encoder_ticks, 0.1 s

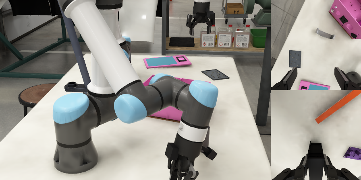R joints -37 4 132 129 103 116, 408 -585 63, -23 -12 -97, 47 -88 0, 34. L joints -6 -11 109 98 90 -66, 479 330 282, 0 0 -100, -87 -50 0, 85. Camera 427 -1422 690, -14 91 -38, 99 15 -2
1628,2094,3546,3517,3225,3363,34,1980,1926,3291,3166,3071,1296,85

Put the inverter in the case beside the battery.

1628,2093,3545,3515,3226,3364,21,1981,1927,3289,3165,3071,1297,85
